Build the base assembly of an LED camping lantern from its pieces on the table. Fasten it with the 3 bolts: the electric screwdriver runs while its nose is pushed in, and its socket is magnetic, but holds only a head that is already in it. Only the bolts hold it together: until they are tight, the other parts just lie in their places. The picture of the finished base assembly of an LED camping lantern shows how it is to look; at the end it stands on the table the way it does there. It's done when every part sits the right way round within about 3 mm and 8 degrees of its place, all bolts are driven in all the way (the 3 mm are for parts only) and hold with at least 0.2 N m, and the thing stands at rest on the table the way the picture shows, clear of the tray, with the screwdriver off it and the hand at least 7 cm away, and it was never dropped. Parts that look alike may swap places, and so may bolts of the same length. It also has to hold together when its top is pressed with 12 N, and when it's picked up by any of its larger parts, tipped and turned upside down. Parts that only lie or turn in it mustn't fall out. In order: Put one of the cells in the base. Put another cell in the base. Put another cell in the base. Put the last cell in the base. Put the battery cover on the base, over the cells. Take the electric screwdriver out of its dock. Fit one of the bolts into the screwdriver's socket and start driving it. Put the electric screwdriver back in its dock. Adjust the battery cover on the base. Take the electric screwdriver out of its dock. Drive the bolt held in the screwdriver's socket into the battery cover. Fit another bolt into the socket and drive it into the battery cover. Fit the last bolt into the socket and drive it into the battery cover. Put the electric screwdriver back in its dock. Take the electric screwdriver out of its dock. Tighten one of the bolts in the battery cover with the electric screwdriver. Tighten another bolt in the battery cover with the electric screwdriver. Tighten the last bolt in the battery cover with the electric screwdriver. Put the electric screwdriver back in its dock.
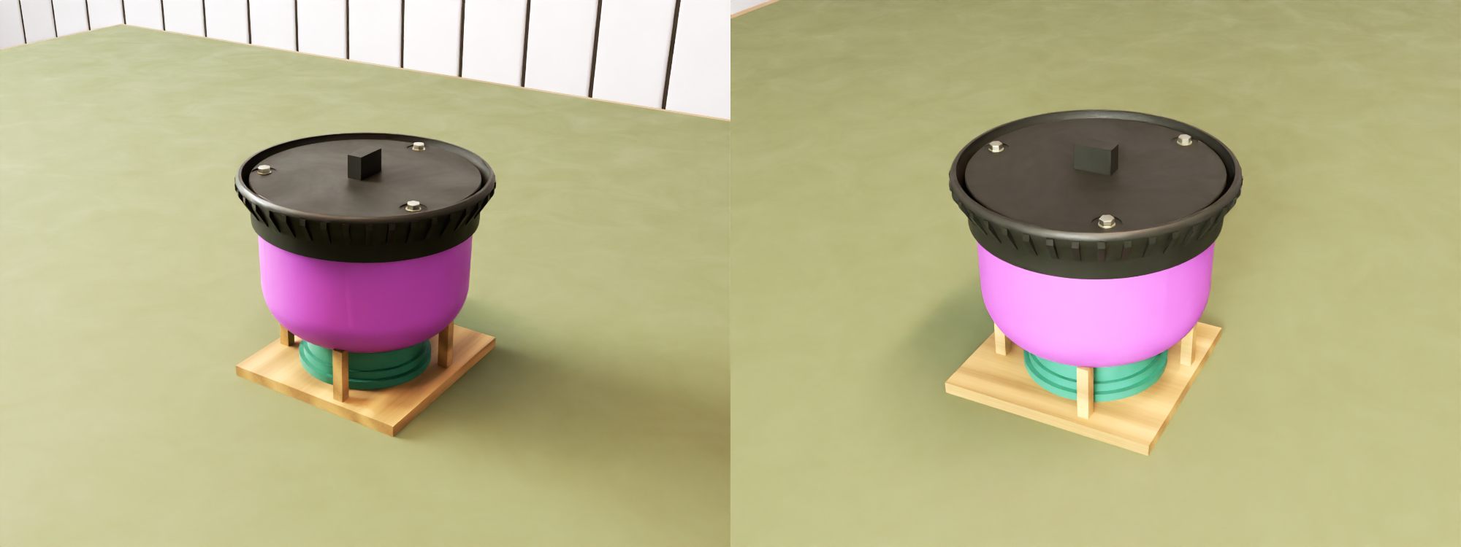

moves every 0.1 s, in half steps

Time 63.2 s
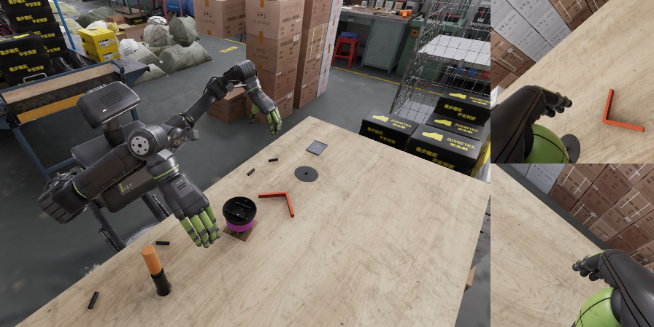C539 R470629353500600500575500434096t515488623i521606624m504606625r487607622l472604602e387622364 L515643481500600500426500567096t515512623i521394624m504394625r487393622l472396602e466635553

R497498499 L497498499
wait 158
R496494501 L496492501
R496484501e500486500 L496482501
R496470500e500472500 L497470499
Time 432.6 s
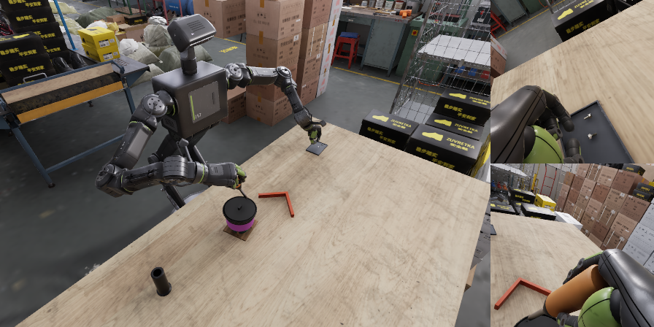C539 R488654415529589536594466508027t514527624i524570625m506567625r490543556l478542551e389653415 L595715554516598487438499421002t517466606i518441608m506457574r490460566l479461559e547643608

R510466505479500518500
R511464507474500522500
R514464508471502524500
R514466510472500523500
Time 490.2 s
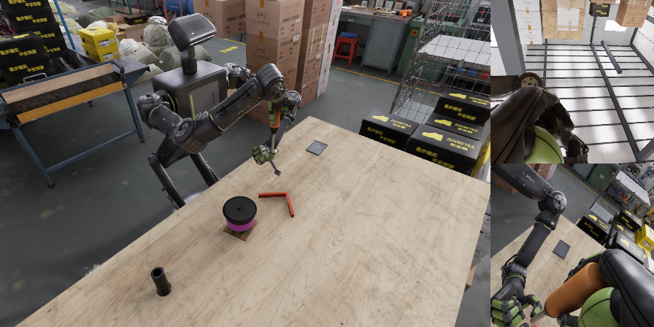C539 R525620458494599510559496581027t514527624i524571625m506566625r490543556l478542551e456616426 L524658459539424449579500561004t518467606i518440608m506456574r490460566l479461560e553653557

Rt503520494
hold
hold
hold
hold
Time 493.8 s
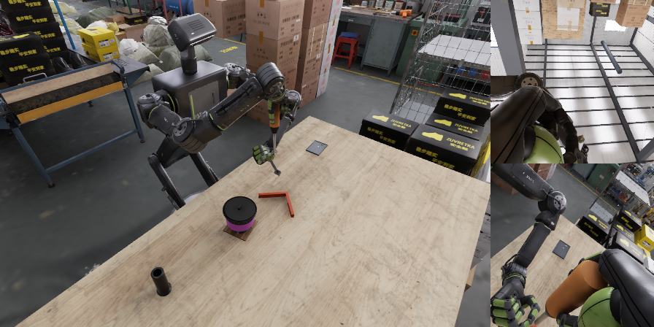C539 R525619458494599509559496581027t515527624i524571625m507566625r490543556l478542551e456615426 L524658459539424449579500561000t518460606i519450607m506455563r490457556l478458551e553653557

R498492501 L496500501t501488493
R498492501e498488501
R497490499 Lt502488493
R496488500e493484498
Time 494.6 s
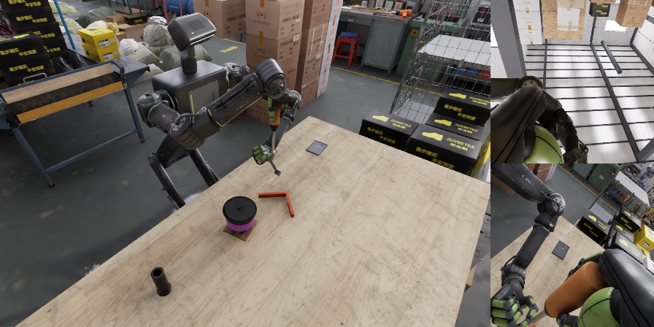C539 R525617457494599510559496581027t515527624i524571625m507566625r490543556l478542551e455611426 L524658459539424449579500561000t518460606i519450607m506455563r490457556l478458551e553653557

R498490501
R496490501
R496490501
R496490501
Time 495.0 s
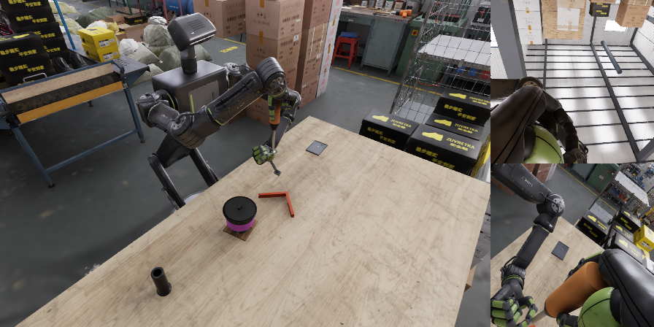C539 R525615457494599510559496581027t515527624i524571625m507566625r490543556l478542551e455611426 L524658459539424449579500561000t518460606i519450607m506455563r490457556l478458551e553653557

R497490503
hold
R496494501
hold
hold
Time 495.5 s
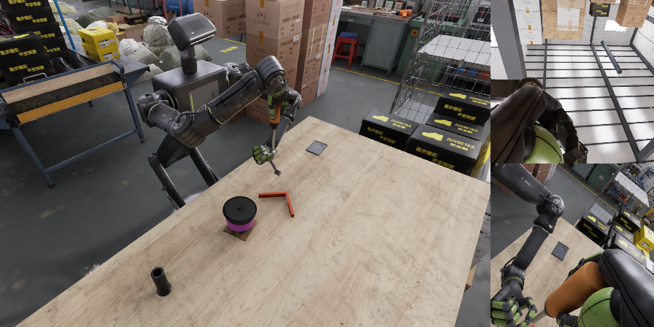C539 R525615458494599510559496581027t515527624i524571625m507566625r490543556l478542551e455610426 L524658459539424449579500561000t518460606i519450607m506455563r490457556l478458551e553653557

hold
hold
hold
hold
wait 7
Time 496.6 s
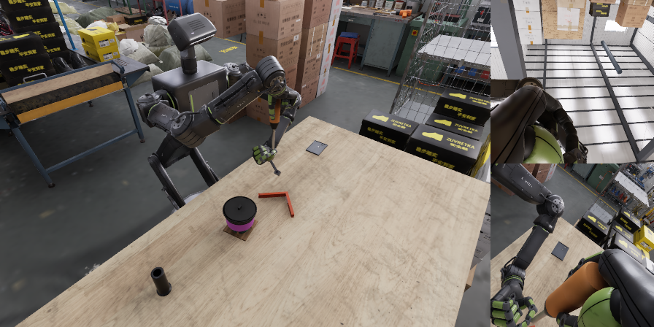C539 R525615457494599510559496581027t515527624i524571625m507566625r490543556l478542551e455610426 L524658459539424449579500561000t518460606i519450607m506455563r490457556l478458551e553653557

hold
hold
hold
hold
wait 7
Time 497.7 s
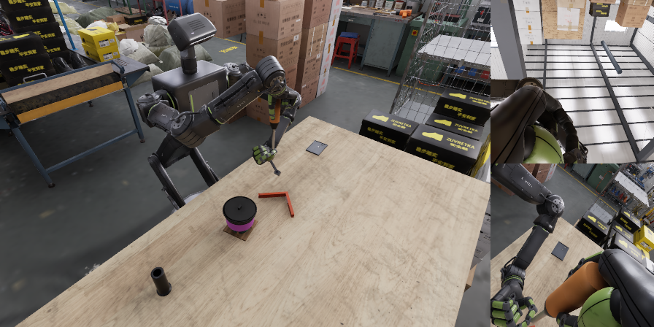C539 R525615457494599510559496581027t515527624i524571625m507566625r490543556l478542551e455610426 L524658459539424449579500561000t518460606i519450607m506455563r490457556l478458551e553653557

hold
hold
hold
hold
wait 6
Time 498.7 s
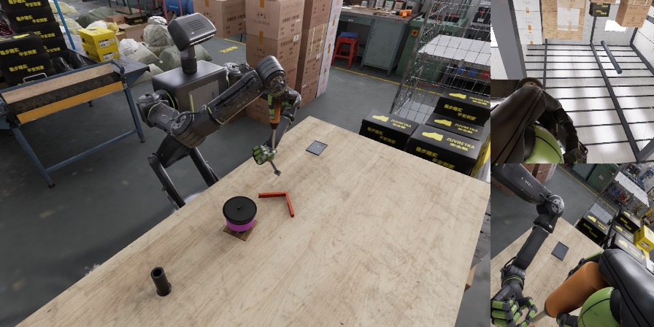C539 R525615457494599510559496581027t515527624i524571625m507566625r490543556l478542551e455610426 L524658459539424449579500561000t518460606i519450607m506455563r490457556l478458551e553653557

hold
hold
hold
Rm499494498
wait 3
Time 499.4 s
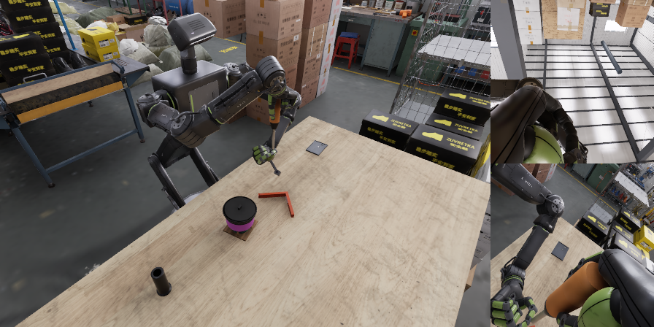C539 R525615457494599510559496581027t515527624i524571625m505566625r490543556l478542551e455610426 L524658459539424449579500561000t518460606i519450607m506455563r490457556l478458551e553653557

hold
hold
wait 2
R495494498500502500500 L499492503501496502500
R482492485500506500500 L503476507507488506500
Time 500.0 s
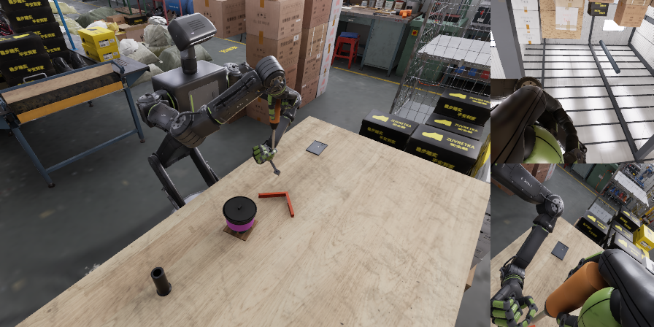C539 R525615457494599510560496580027t515527624i524571625m505566625r490543556l478542551e455610426 L525657460542425449578500563000t518460606i519450607m506455563r490457556l478458551e553653557

R465490468500510500500e465500475 L505458513512480510500t501490495i502508495m500499499r500499499
R446494448500516500500t502519495 L505444519513474512500t501489494i502509494e511484530
R434498433500522500500 L506438521514472514500t501488493i502510493
R430504428501524502500 L511438519515472518500t502488493r500501500
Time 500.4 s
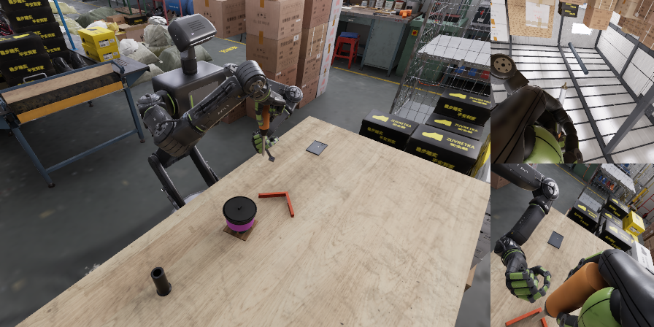C539 R513615445495599510570496571027t514527624i524571625m505566625r490543556l478542551e444612419 L527646464558435451564500577000t517459606i520450607m506454562r490456555l478458550e555651564

R430506428501522502500e421516461 L516438520515472518500t502490494i502509494r500500499e505480509
R430514426501522502500 L522440519513470518500t502489494i502510494r500500499
R429516424500524500500 L527442520511470519500t502488493i502510493r500499500
R431518423500524500500 L530448523510470520500r500500501
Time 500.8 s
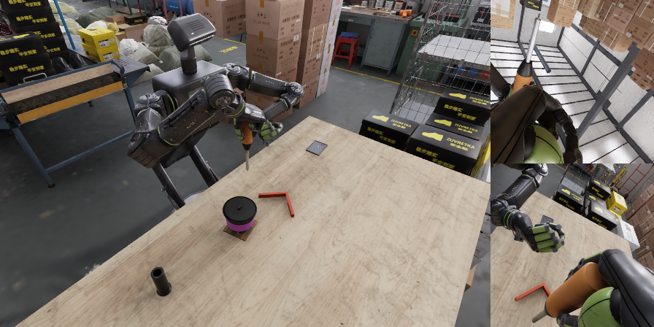C539 R498618428497599511581496558027t514527624i524571625m505566625r490543556l478542551e426617411 L533634468576449460546500589000t517459606i519450607m506454562r490456555l478458550e557647564

R431518423501524502500 L533450524510470520500t502490494i502509494r499500500e506472483
R432520427499524503500t502519494 L539456524508470522500t502489494r499500500
R432522432498522501500 L544464522508470522500t502488493i502510493
R434522431500522500500e425514498 L550470520507470523500
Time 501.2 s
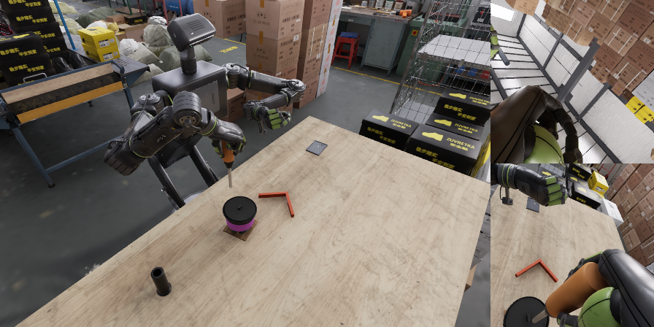C539 R485623414498599511589497545027t514527624i524571625m505566625r490543556l478542551e409622408 L542627472589463474528499596000t517459606i519450607m506454562r489457556l478458550e558641561

R435520428501524502500 L554474518504470522500m500501501r501500500
R434522431501524502500 L556478519502470523500t501492495i501506495m500501503r501501502l500501501
R435526435501524502500 L559482521502470523500t501498499i500499499m500501506r501504504l501502506e503480490
R433526435499524503500 L561488520500470523500t500502500i499495500m500501509r500501506l501503506
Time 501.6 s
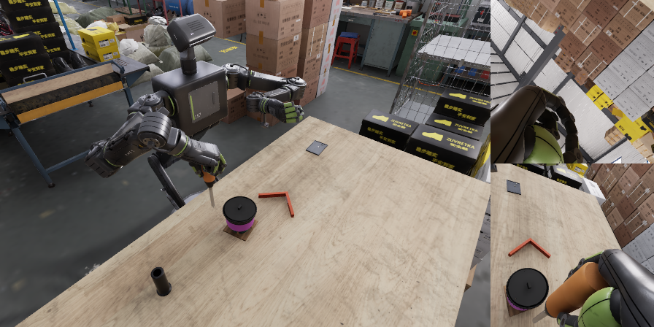C539 R469630397500599513597497525027t514527624i524571625m505566625r490543556l478542551e394625409 L556623477598481496503499600000t518459606i520448607m506456566r490459559l479460554e558637559

R433522435498524501500 L561492520498470524500t500503501i498494501m500500507r500501505l501501507
R432520434500524500500 L560494522498472524500m500500506r500500503
R434522431500522500500e454500513 L557494528498472522500m500500502r500500502
R434524431499522503500 L557492532496470523500t500501500m500500502r500500502l500500501
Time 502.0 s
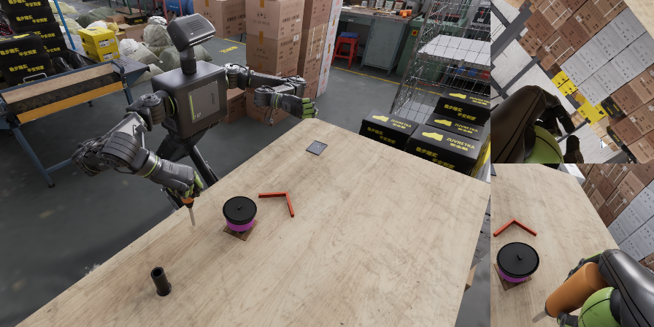C539 R455636381502599512600497508027t514527624i524571625m505566625r490543556l478542551e382626412 L569622483598499518482499598000t517462607i519443608m506456573r490459563l479461559e558635558

R434524431499524503500i498487496 L555492537493470522500m500500501
R434522433500524500500 L548494542493470522500r500500502
R434518433500524500500m501494498 L542496548493470522500
R434518433500522500500 L535496553491470521500
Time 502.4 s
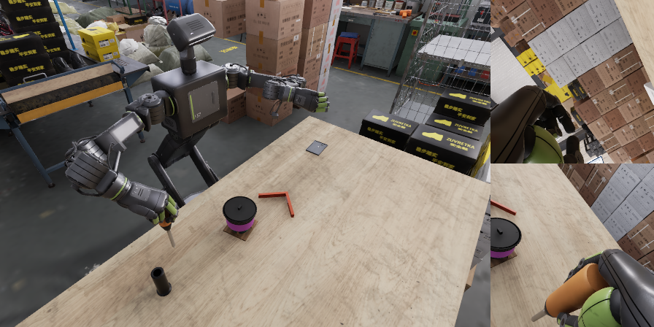C539 R440642366503599513599498490027t514527624i523571625m506566625r490543556l478542551e376626414 L579622492591516539460499592000t517462606i519443608m506456574r490459565l479461559e558634558

R441514439498520501500 L531496555490472519500t500501500r500501501e503484514
R456508457498516501500 L523496551489476517500e507448525
R470504471500510500500e504498499 L521496550491476516500e507408540
R482500485501506502500 L517498556489474517500e497396544
